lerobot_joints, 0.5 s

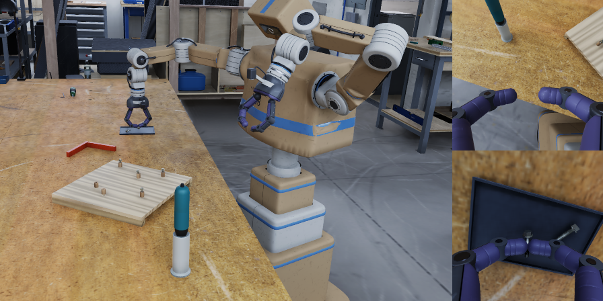R joints 105 76 -111 75 -81 5 99, 326 -599 772, 0 0 -100, 98 -18 0, 0, tips 0 -8 129, 0 8 129. L joints 156 49 -116 121 -78 15 -111, 428 320 1058, 53 0 -85, 0 -100 0, 23, tips 0 20 130, 0 -19 131. Torso joints 385. Base. Camera 1138 1257 1440, -53 -77 -35, -83 55 5
{"right_j1.pos": 104.9, "right_j2.pos": 76.4, "right_j3.pos": -110.6, "right_j4.pos": 75.2, "right_j5.pos": -81.2, "right_j6.pos": 5.0, "right_j7.pos": 99.4, "right_grip.pos": 0, "right_thumb_x.pos": 0.0, "right_thumb_y.pos": -8.2, "right_thumb_z.pos": 129.1, "right_index_x.pos": 0.0, "right_index_y.pos": 7.7, "right_index_z.pos": 129.4, "left_j1.pos": 155.9, "left_j2.pos": 48.8, "left_j3.pos": -116.2, "left_j4.pos": 120.8, "left_j5.pos": -77.7, "left_j6.pos": 15.2, "left_j7.pos": -110.8, "left_grip.pos": 18, "left_thumb_x.pos": 0.0, "left_thumb_y.pos": 20.0, "left_thumb_z.pos": 129.8, "left_index_x.pos": 0.0, "left_index_y.pos": -19.4, "left_index_z.pos": 130.7, "t1.pos": 385.1, "forward.pos": 0.0, "left.pos": 0.0, "turn_left.pos": 0.0}

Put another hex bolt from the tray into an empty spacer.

{"right_j1.pos": 109.6, "right_j2.pos": 73.9, "right_j3.pos": -116.4, "right_j4.pos": 77.9, "right_j5.pos": -81.6, "right_j6.pos": 4.4, "right_j7.pos": 79.1, "right_grip.pos": 0, "right_thumb_x.pos": 0.0, "right_thumb_y.pos": -4.4, "right_thumb_z.pos": 127.0, "right_index_x.pos": 0.0, "right_index_y.pos": 1.5, "right_index_z.pos": 125.9, "left_j1.pos": 155.4, "left_j2.pos": 49.0, "left_j3.pos": -116.7, "left_j4.pos": 121.5, "left_j5.pos": -77.1, "left_j6.pos": 14.4, "left_j7.pos": -110.3, "left_grip.pos": 18, "left_thumb_x.pos": 0.0, "left_thumb_y.pos": 19.9, "left_thumb_z.pos": 129.8, "left_index_x.pos": 0.0, "left_index_y.pos": -19.3, "left_index_z.pos": 130.8, "t1.pos": 390.3, "forward.pos": 0.0, "left.pos": 0.0, "turn_left.pos": 0.0}
